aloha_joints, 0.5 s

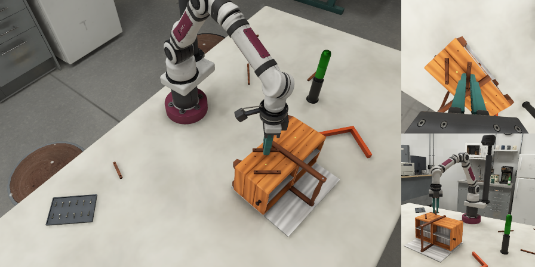R joints 14 29 89 -20 73 -72, 419 -105 189, 0 0 -100, -61 79 0, 9. Camera 645 -603 921, -44 45 -78, 77 64 -6
[0.246, 0.507, 1.557, -0.349, 1.273, -1.254, 0.11]

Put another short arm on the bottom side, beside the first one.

[0.248, 0.528, 1.557, -0.344, 1.251, -1.249, 0.06]
